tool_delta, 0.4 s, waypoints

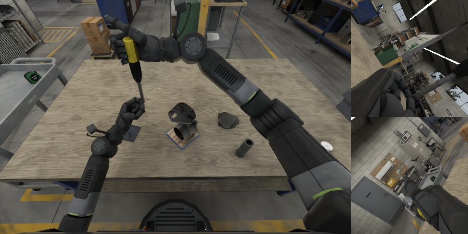R -174 173 356, -82 1 -58, -58 2 82, 0, tips 65 95 80, 22 47 76, 5 47 76, -12 46 76, -30 50 76. L -120 404 395, 91 -26 32, 34 5 -94, 0, tips 19 -40 106, 19 -53 107, 6 -45 63, -11 -43 56, -22 -42 51. Base. Head 0 50. Camera 1411, 0 78 63, 100 0 0

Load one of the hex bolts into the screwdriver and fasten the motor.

R501500500500499500500t499500501i500500497m500501496r500500497l500500499 L503500501500500500500t500495497i501503498m500500501r500500500l500500500 B500500500
